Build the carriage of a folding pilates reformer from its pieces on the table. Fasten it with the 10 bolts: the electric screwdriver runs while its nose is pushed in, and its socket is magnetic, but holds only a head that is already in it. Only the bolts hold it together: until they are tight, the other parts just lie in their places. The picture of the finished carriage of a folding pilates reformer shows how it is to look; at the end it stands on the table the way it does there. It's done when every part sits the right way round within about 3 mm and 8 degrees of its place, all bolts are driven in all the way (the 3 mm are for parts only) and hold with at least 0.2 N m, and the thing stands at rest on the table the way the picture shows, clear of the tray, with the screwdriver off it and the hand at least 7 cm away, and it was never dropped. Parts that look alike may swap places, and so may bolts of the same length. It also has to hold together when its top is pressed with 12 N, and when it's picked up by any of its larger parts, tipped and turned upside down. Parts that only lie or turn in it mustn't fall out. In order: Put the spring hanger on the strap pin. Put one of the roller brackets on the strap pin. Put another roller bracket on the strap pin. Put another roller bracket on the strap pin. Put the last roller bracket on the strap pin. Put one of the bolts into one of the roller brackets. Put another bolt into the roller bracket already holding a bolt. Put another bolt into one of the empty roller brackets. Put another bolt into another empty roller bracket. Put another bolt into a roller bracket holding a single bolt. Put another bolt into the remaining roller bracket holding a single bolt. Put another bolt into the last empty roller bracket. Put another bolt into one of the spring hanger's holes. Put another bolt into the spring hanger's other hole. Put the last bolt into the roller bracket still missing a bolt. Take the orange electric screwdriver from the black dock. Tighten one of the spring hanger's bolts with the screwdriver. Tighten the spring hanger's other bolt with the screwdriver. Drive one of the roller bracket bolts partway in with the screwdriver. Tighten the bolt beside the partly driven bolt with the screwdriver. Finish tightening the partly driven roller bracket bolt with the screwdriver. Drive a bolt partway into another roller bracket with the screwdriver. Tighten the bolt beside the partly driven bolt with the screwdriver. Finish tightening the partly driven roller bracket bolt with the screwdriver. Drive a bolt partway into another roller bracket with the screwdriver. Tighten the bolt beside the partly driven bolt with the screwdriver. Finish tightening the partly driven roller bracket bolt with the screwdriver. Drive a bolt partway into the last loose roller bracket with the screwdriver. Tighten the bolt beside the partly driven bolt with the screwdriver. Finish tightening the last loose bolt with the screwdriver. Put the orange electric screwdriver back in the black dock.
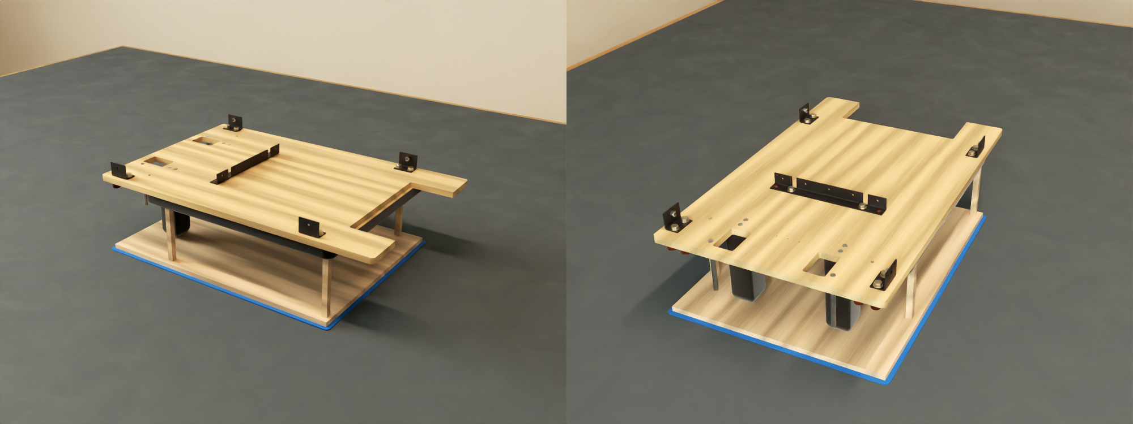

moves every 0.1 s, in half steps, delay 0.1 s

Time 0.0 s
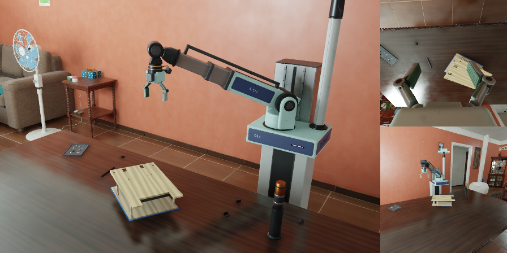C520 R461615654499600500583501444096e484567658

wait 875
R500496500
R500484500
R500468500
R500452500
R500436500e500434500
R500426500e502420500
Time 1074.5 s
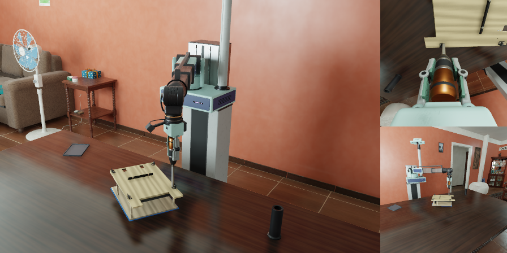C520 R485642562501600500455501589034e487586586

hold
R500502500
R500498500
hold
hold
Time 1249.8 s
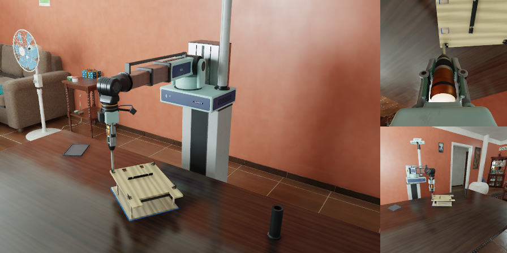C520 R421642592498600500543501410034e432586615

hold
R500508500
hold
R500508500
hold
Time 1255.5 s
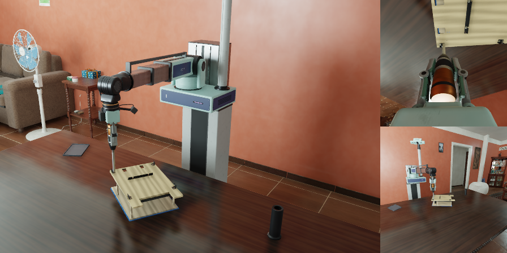C520 R423641589499600500543501410034e433585612

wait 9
R500500500
R500502500
R500504500
R500504500
R500504500
R500506500
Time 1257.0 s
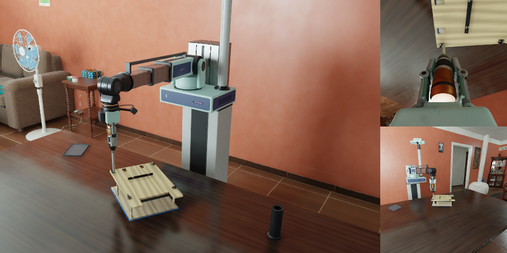C520 R423641589499600500543501410034e433585612

R500510500
R498512500
hold
hold
hold
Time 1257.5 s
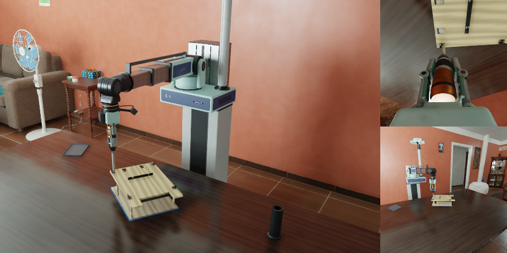C520 R423642589499600500543501410034e433586612

R500506500
hold
hold
R500506500
hold
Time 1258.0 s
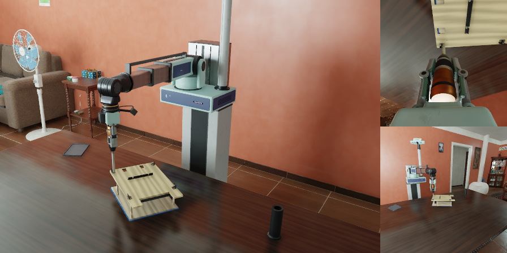C520 R423642589499600500543500410034e433586612

R500508500
hold
hold
hold
R500508500
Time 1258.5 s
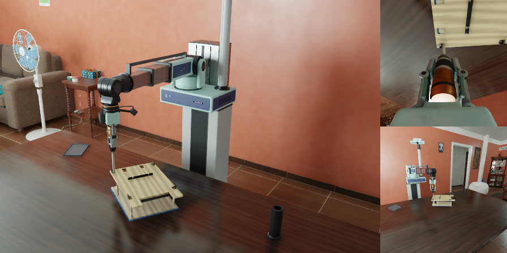C520 R423642589499600500543500410034e433586612

hold
hold
R500508500500500500500
hold
hold
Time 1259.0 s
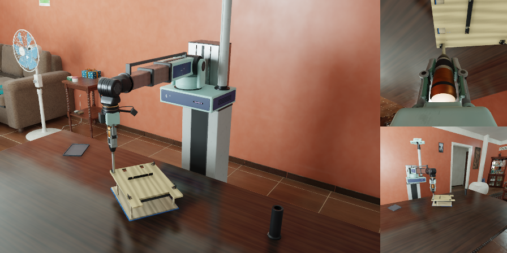C520 R423643589499600500543500410034e433587612

R498508500
hold
hold
R500508500
hold
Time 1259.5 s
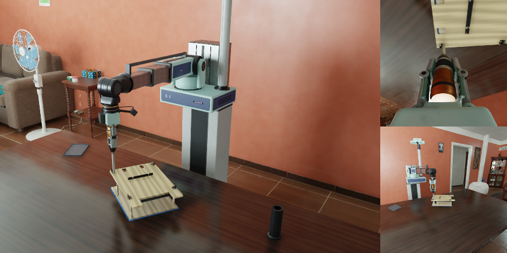C520 R423643589499600500543500410034e433587612

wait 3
R500504500
R500500500
R500496500
R498496500
hold
hold
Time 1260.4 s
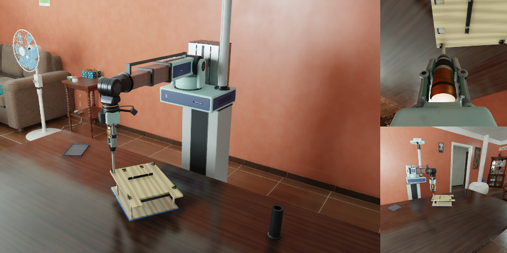C520 R423642589499600500543500410034e433586612

R500500500
hold
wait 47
R500498500
R498496500
R502488498
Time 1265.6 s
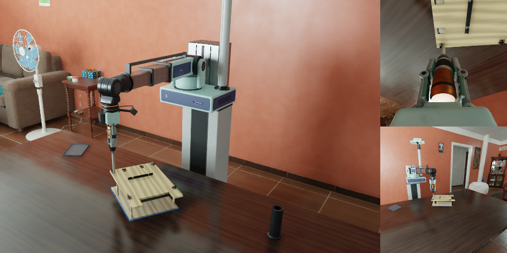C520 R423642589499600500543500410034e433586612

R507478497500498502500
R520466492500496502500
R538462485500492500500
R561464471500488500500
R585466459500484500500
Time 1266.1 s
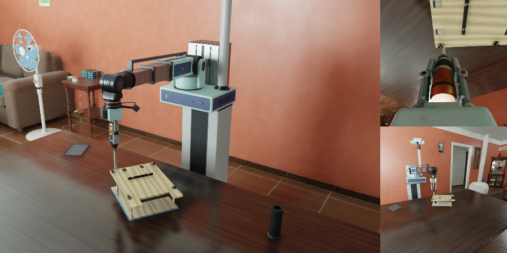C520 R427637587498600500546501411034e437581610

R603470450500482500500
R614474446500482500500
R621478444500482498500
R625480440500482498500
R628482437500482498500
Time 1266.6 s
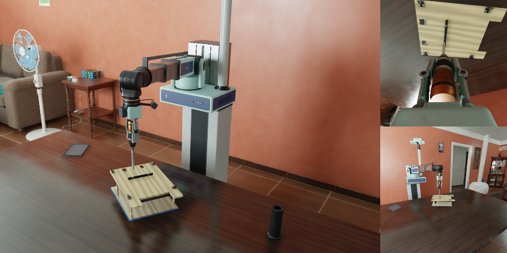C520 R447632578498600500556501417034e452578603

R628484437500482500500
R624484438500482500500
R617484439498484500500
R615482440498484500500
R619484441500484500500
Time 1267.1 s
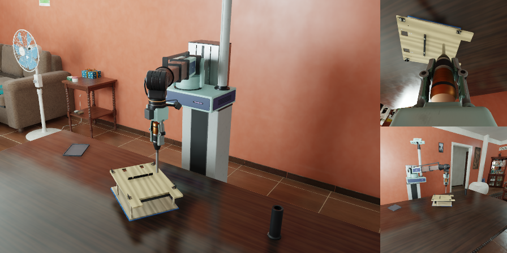C520 R474629565498600500566501425034e478574590

R623484440500482500500
R626488436500482498500
R628490437500482498500
R630492437500482498500
R628494439500484500500
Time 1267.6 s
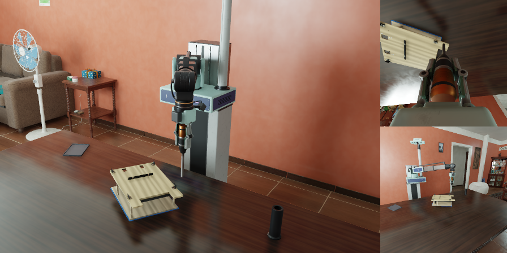C520 R500627553498600500575501434034e500572577

R623494440500484500500
R619492439498484500500
R620490437498484500500
R622490436500482500500
R626492434500482498500
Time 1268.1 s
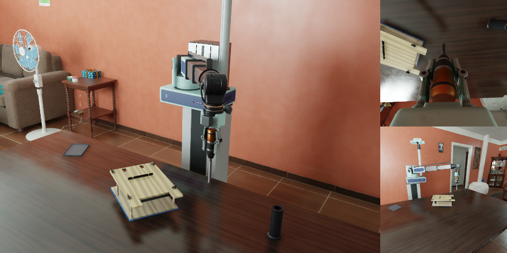C520 R524626540498600499582501443034e522571565

R628492435500482498500
R630494435500482500500
R632494436500482500500
R630496435500482500500
R624498436500482500500
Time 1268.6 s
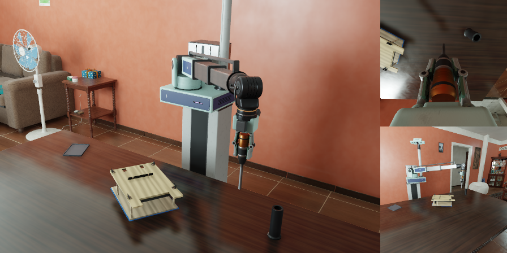C520 R551625528498600500589501454034e545570552

R619500441498482498500
R607504449498482498500
R598506456500484500500
R578508464500486500500
R558508472500488500500
